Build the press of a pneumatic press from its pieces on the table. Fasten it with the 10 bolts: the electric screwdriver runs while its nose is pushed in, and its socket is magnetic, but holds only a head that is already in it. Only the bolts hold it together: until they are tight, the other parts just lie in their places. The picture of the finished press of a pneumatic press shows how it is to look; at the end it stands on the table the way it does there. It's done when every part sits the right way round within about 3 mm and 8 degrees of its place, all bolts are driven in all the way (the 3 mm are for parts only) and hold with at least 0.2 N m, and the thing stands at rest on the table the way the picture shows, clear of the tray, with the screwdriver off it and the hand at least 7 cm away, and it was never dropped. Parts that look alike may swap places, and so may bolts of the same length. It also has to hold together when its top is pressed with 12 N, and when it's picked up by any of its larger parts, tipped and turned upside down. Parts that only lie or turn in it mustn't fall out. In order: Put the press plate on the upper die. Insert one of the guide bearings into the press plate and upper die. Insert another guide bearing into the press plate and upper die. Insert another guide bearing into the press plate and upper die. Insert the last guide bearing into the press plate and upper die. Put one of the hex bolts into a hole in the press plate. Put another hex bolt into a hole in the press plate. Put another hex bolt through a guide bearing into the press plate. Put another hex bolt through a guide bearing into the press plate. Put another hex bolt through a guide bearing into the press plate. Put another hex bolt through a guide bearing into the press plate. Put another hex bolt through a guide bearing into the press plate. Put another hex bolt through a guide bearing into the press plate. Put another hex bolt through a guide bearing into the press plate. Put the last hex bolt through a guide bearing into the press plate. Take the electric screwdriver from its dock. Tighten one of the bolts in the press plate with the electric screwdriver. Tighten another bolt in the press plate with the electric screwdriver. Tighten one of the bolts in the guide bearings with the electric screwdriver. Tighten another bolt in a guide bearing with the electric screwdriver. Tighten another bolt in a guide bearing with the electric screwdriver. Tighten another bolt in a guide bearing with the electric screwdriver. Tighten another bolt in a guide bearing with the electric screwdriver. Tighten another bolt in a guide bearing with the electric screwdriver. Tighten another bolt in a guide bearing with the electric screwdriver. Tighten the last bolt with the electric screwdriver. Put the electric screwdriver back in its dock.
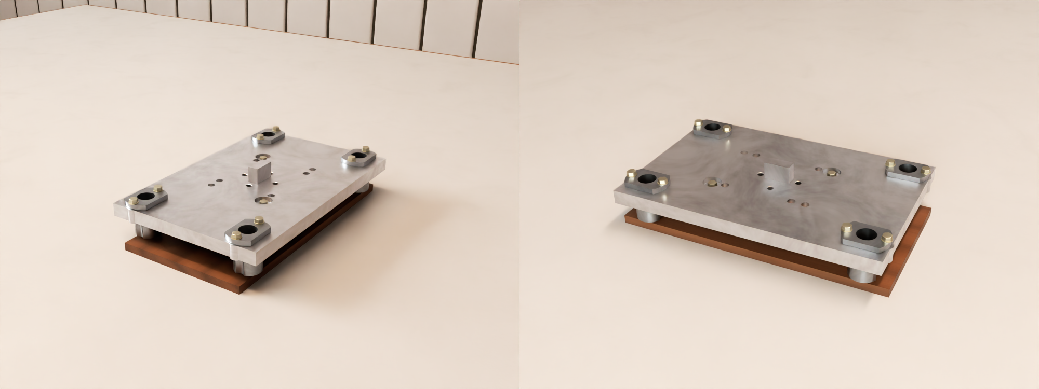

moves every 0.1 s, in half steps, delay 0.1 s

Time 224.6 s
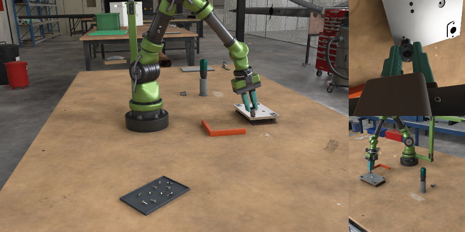C518 R573595550527596506594472518019e502487532

R497502497
R496502500
R496502500
R498502501498500507500
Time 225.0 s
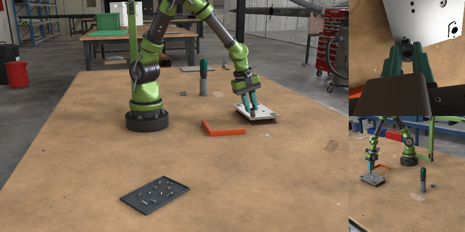C518 R572596549527596505594472518019e502487532

R501502502496500517500
R503502503496500523500
R505502502496500523500
R505502502496500523500
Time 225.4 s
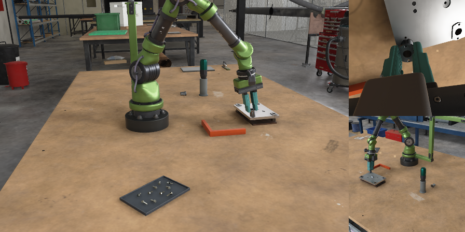C518 R573596549517598503597483519019e505489532

R505502502497500520500
R503504503498500516500
R503504501499500509500
R503504501
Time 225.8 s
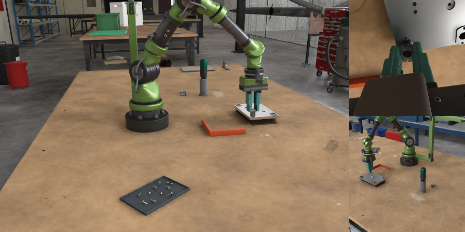C518 R574597550502600500598498519019e512493532

hold
hold
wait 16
R500502500500500500500
R500504500
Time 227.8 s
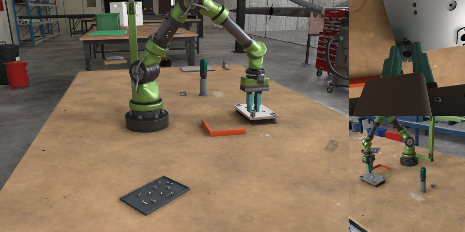C518 R574597550500600500598500519019e513494531

R500508500
R498510501
R498512501
R498512501
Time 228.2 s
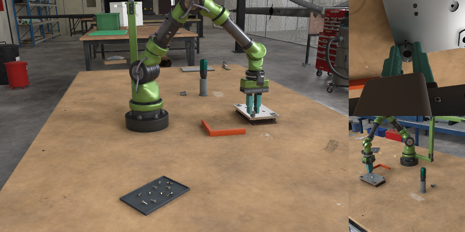C518 R574599550500600500598500519019e514495531

R498512501
R500510500
R500510500
R500508500
